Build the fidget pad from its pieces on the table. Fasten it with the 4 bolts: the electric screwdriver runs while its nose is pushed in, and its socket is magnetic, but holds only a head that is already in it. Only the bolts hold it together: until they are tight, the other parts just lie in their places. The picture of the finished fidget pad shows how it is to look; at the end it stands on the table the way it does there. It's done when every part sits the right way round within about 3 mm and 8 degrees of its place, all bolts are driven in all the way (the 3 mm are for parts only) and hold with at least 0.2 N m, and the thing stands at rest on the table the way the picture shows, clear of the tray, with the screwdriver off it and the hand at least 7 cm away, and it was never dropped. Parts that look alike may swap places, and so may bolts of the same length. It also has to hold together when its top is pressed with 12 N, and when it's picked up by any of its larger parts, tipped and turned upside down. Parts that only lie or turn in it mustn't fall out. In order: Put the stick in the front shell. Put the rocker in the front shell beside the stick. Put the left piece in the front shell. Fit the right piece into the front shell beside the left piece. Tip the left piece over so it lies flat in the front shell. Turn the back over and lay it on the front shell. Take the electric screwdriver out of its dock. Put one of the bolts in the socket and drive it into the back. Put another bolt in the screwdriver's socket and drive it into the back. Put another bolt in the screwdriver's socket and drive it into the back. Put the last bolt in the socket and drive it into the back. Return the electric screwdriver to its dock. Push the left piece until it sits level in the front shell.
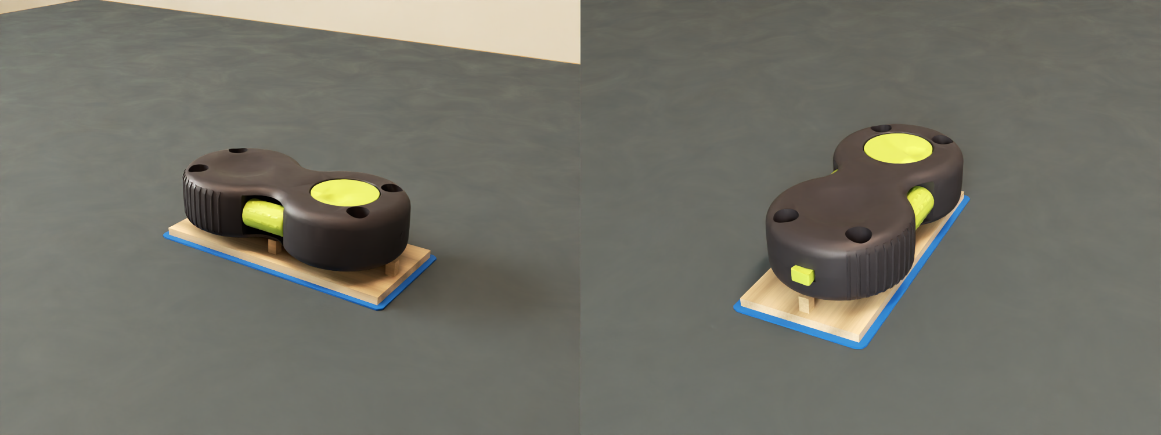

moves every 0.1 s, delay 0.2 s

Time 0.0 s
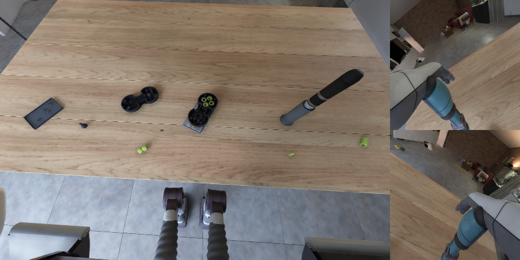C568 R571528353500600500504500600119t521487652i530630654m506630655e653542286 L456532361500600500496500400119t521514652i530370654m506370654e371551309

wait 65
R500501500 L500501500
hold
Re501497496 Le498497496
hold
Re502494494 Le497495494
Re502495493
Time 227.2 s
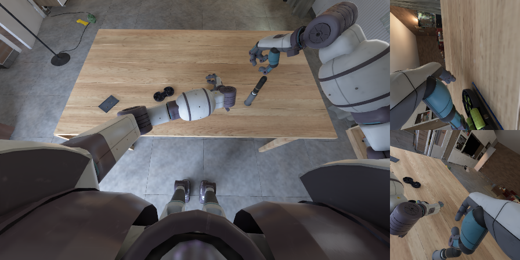C568 R573612373500600500447500585008t524538633i526579636m509554592e653595266 L517672395426556536456500410119t522514652i533376655m509370655e440625311

L500503499
L500503500
L499500501e499497503
L497499502
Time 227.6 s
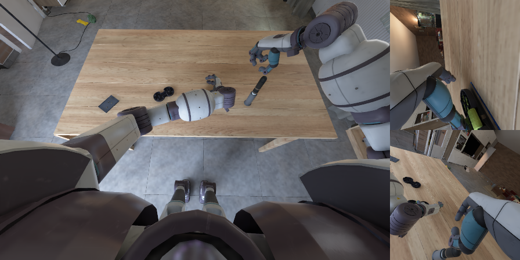C568 R573612373500600500447500585008t524538633i526579636m509554592e653595266 L517673395426556536456500410119t522514652i533376655m509370655e440626310

L496498502
L496500502
L496499503
L495500503
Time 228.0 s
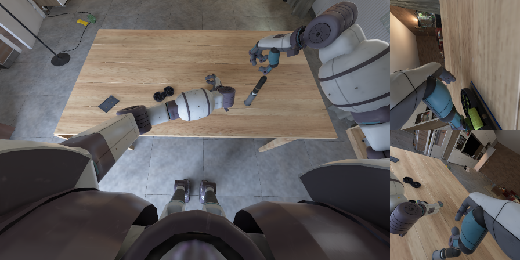C568 R573612373500600500447500585008t524538633i526579636m509554592e653595266 L516673395425556536456500410119t521514652i533376655m509370655e439625311

L495501502
L495502502t500499500
L495502502
L496502502t501499500
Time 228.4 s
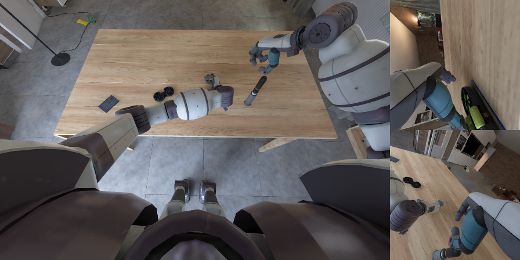C568 R573612373500600500447500585008t524538633i526579636m509554592e653595266 L514673396426556536456500410119t521514651i533376655m509370655e438625311

L498500501
L500498501
L500497501t502498500
L500496500t501499501
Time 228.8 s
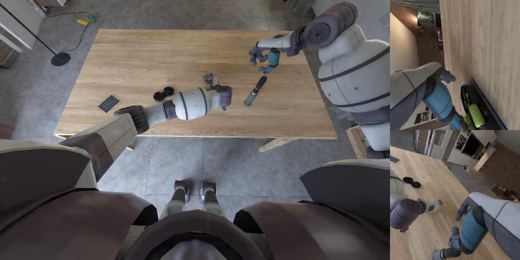C568 R573612373500600500447500585008t524538633i526579636m509554592e653595266 L513673397426556536456500410119t521513651i533376655m509370655e436625311

L500493500t500501501
L500491500
L499493503500502501500t499501500
L497498506500505501500
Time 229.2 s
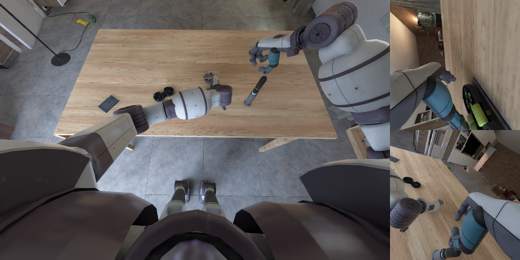C568 R573612373500600500447500585008t524538633i526579636m509554592e653595266 L513671397426556536456500410119t522513652i533376655m509370655e436624311

L495500513501510501500
L492500518501513501500
L490501521502515501500e471486507
L489502522502516501500
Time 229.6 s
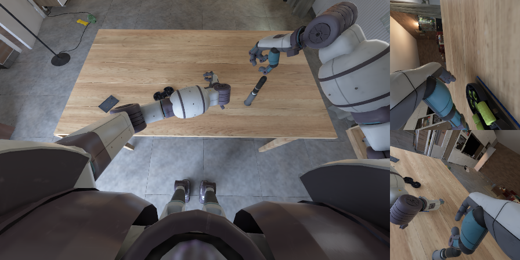C568 R573612373500600500447500585008t524538633i526579636m509554592e652595266 L512670400428555542450499413119t521514652i533376655m509370655e432623312

L490502522501517501500
L490501522501517501500
L489501521501516501500
L489501520501515501500
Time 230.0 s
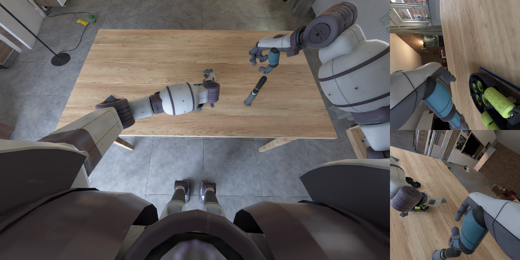C568 R573612373500600500447500585008t524538633i526579636m509554592e653595266 L508670409437552558432500426119t521514652i533376655m509370655e421617315

L492500516501511501500
L496500510501508500500
L499500505
hold
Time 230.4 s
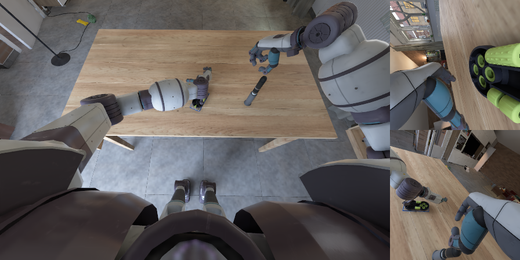C568 R573612373500600500447500585008t524538633i526579636m509554592e653595266 L505670418449550570419499441119t521514652i533376655m509370655e412612316

L500500500
hold
hold
hold
hold
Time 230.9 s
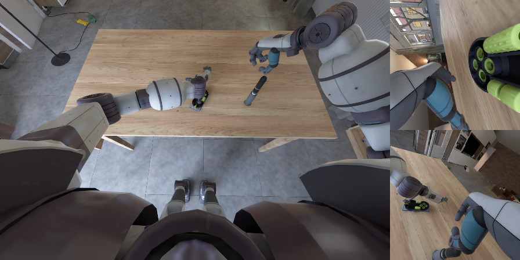C568 R573612373500600500447500585008t524538633i526579636m509554592e653595266 L505670419451550572417500444119t521514652i533376655m509370655e410611316

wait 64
L500498500
L499495498
L496491494e492494502
L492488487
L489484480
L487484475
